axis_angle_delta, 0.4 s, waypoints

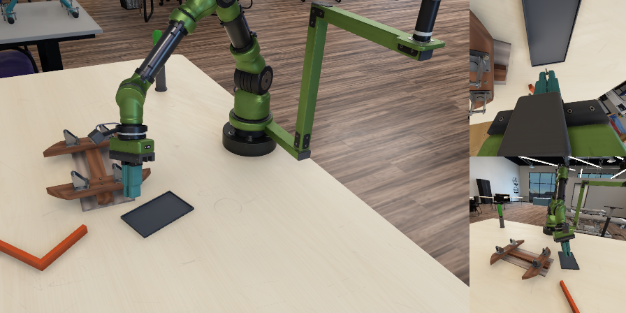R 424 191 78, 19 35 -92, -50 84 22, 6. Camera 602 977 674, -42 -74 -54, -88 47 3

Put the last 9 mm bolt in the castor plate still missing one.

position: -1.3 -10.1 5.7; rotation: 0.78 -0.37 0.51 26.4; gripper: 0.0
